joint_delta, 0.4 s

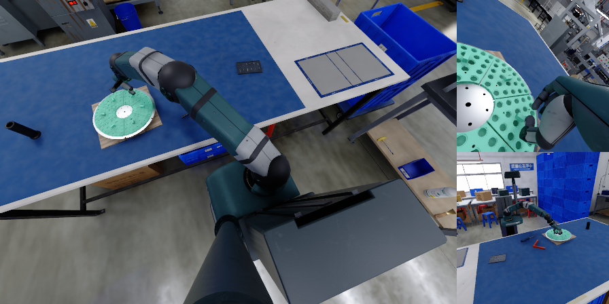R joints -34 58 56 26 1, 690 443 67, 3 3 -100, 83 55 4, 6, tips 18 32 107, 18 62 108, 7 44 74. Torso joints 510. Base. Camera -7 155 676, 34 -12 -93, -33 -95 0

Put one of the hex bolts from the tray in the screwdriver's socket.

R511355771369532495t500501500i501494500m500500499 B500500500
